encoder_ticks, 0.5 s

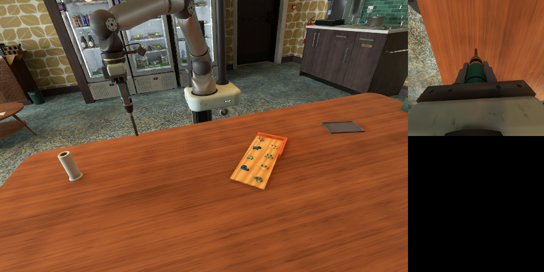R joints 22 36 -28 70 16 77 35, 512 -373 287, 0 0 -100, 99 11 0, 33. Torso joints 472. Base. Camera 1218 -241 522, -84 15 -53, 22 97 -8
2296,2456,1729,2846,2236,2929,2449,33,472,0,0,2048

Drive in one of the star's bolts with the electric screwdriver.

2169,2351,1751,3033,2188,2835,2466,23,472,0,0,2048
